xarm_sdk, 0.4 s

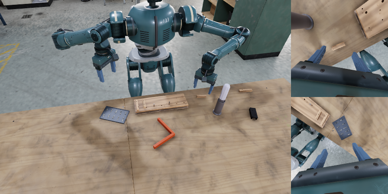R 391 -289 262, 0 -1 -100, 76 -64 1, 80. L 380 239 71, 0 0 -100, -73 -69 0, 84. Base. Camera 1138 -212 819, -70 10 -70, 16 99 -2
right.set_servo_cartesian([390.9, -288.9, 262.1, 179.7, 0.1, 49.9])
right.set_gripper_position(618)
left.set_servo_cartesian([380.4, 239.1, 71.4, -180.0, 0.0, -46.6])
left.set_gripper_position(646)
base.move(0.0, 0.0, 0.0)

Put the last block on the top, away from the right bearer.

left.set_servo_cartesian([379.9, 245.2, 48.9, -180.0, 0.0, -21.9])
left.set_gripper_position(621)
base.move(0.0, -0.2, 0.0)
